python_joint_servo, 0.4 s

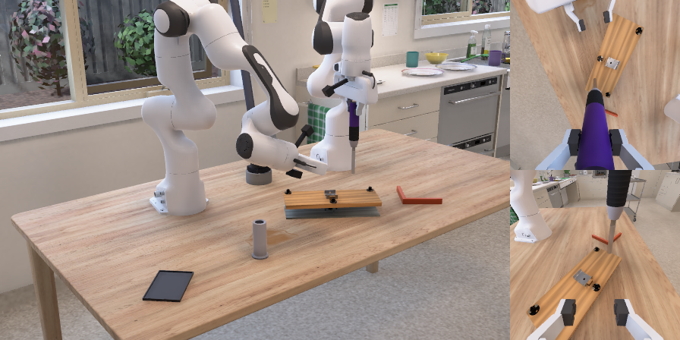R joints -55 5 69 149 86 60 34, 441 -116 202, -3 92 -39, 100 2 -3, 42. L joints 46 -3 -7 119 0 65 -65, 474 24 356, -1 0 -100, -97 24 1, 30. Camera 1762 -1280 768, -77 55 -31, 59 81 -2
right.servo_j([-0.966, 0.084, 1.205, 2.606, 1.498, 1.055, 0.594])
right.gripper.move(0.042)
left.servo_j([0.807, -0.060, -0.125, 2.075, 0.002, 1.127, -1.131])
left.gripper.move(0.030)

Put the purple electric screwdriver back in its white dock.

right.servo_j([-1.058, 0.324, 1.061, 2.438, 1.311, 1.342, 0.598])
right.gripper.move(0.055)
left.servo_j([0.837, 0.148, -0.072, 1.743, 0.019, 1.244, -1.062])
left.gripper.move(0.000)
